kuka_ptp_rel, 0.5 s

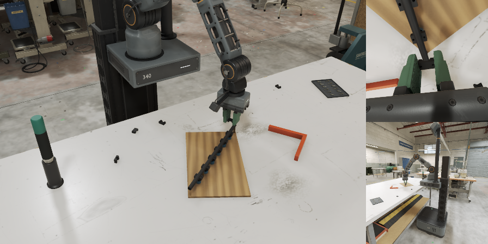R joints -13 47 98 0 35 -107, 522 104 75, -1 1 -100, -88 -48 0, 23. Torso joints 525. Base. Camera 1289 -524 732, -72 41 -57, 50 87 -1

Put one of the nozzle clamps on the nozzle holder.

PTP_REL {A1 2.40, A2 2.65, A3 -3.08, A4 -0.16, A5 0.24, A6 -4.87}
GRIP(0.0)
